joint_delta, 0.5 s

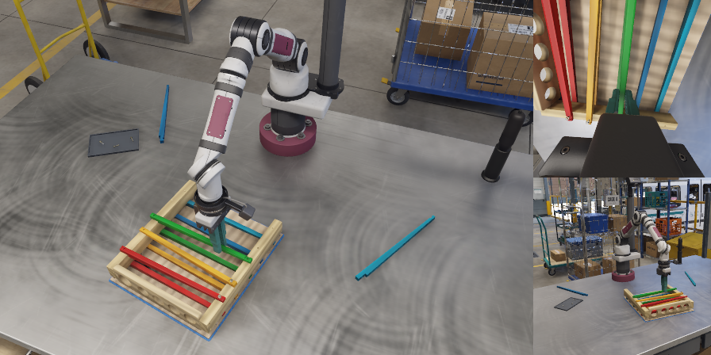R joints 0 47 83 -14 57 81, 475 3 833, 1 2 -100, -99 12 -1, 10. Camera 1027 354 1741, -63 -26 -73, -36 93 -2

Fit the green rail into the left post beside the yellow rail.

R496491528509454521490
